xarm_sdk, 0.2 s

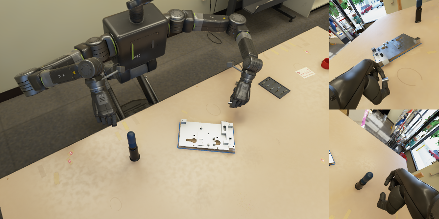R 437 -338 239, 0 0 -100, 99 -17 0, 12, tips 18 28 106, 18 66 107, 6 44 74, -10 40 66, -22 39 59. L 527 249 57, -17 -18 -97, -72 69 0, 1, tips 18 -34 106, 19 -56 108, 7 -44 69, -10 -41 61, -21 -40 55. Base. Camera 1074 -503 1057, -54 35 -77, 54 84 0
right.set_servo_cartesian([436.7, -337.9, 239.0, 179.8, 0.1, 80.3])
right.set_gripper_position(104)
right.move_thumb(17.8, 28.0, 106.0)
right.move_index(17.6, 65.8, 107.4)
right.move_middle(6.3, 43.7, 73.8)
right.move_ring(-9.9, 40.0, 65.8)
right.move_little(-21.6, 39.1, 59.0)
left.set_servo_cartesian([527.2, 249.2, 56.8, 179.9, -14.6, -133.5])
left.set_gripper_position(10)
left.move_thumb(18.1, -34.0, 106.0)
left.move_index(19.1, -56.3, 108.0)
left.move_middle(6.8, -44.0, 68.7)
left.move_ring(-9.6, -41.0, 60.9)
left.move_little(-21.2, -40.1, 55.3)
base.move(0.0, 0.0, 0.0)

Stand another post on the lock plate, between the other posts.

right.set_servo_cartesian([436.8, -337.9, 238.7, 179.8, 0.2, 80.3])
right.set_gripper_position(103)
right.move_thumb(17.6, 27.6, 106.5)
right.move_index(17.4, 65.8, 107.2)
right.move_middle(6.3, 43.8, 73.9)
right.move_ring(-9.9, 39.9, 65.8)
right.move_little(-21.5, 39.2, 59.1)
left.set_servo_cartesian([535.1, 229.7, 65.2, 180.0, -5.4, -135.6])
left.set_gripper_position(5)
left.move_thumb(18.1, -35.7, 105.1)
left.move_index(19.5, -53.7, 106.8)
left.move_middle(6.8, -44.0, 68.6)
left.move_ring(-9.7, -41.1, 60.6)
left.move_little(-20.9, -40.1, 55.3)
base.move(-0.1, 0.2, 0.0)
